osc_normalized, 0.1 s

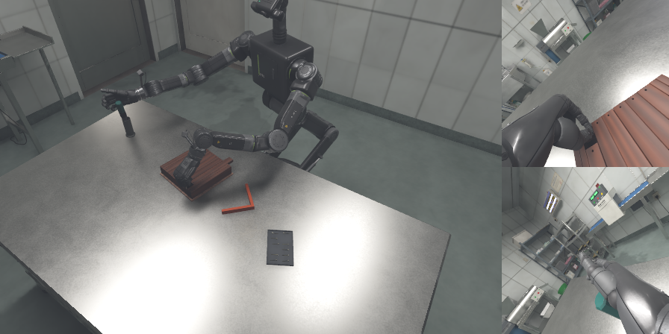R 784 -284 211, 86 50 -13, 50 -87 -4, 0, tips 64 96 80, 23 81 104, 5 84 111, -13 78 106, -32 68 91. L 686 216 56, 1 0 -100, -99 -15 -1, 0, tips 17 -41 123, 18 -50 124, 7 -45 63, -10 -43 56, -22 -42 51. Base. Camera 1043 1159 1059, -43 -59 -68, -81 59 1

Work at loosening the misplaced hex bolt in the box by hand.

[0.000, 0.000, 0.000, 0.000, 0.000, 0.000, 1.00, 0.000, 0.000, 0.000, 0.000, 0.000, 0.000, 0.000, 0.000, 0.000, 0.000, 0.000, 0.000, 0.000, 0.000, 0.000, 0.000, 0.000, 0.000, 0.000, 0.000, 0.000, 0.99, -0.008, 0.031, 0.006, 0.001, -0.027, 0.005, 0.000, 0.000, 0.007, 0.000, 0.000, 0.000, 0.000, 0.000, 0.000, 0.000, 0.000, 0.000]
